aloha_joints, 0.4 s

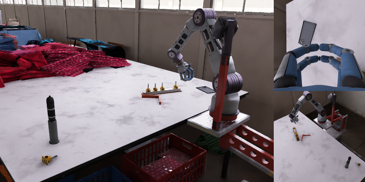R joints 12 29 111 -36 61 -79, 736 -225 102, -32 -46 -83, -8 89 -46, 0, tips 18 -8 130, 18 7 130, -18 10 131, -18 -10 132. Torso joints 297. Base. Camera -363 1299 635, 70 -63 -33, -66 -75 2
[0.217, 0.503, 1.931, -0.626, 1.061, -1.376, 0.00, 0.018, -0.008, 0.130, 0.018, 0.007, 0.130, -0.018, 0.010, 0.131, -0.018, -0.010, 0.132, 0.297, 0.000, 0.000, 0.000]

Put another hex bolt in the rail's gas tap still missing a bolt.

[0.082, 0.546, 1.897, -0.709, 1.175, -1.487, 0.00, 0.018, -0.007, 0.130, 0.018, 0.007, 0.130, -0.018, 0.006, 0.129, -0.018, -0.006, 0.129, 0.297, 0.000, 0.000, 0.000]
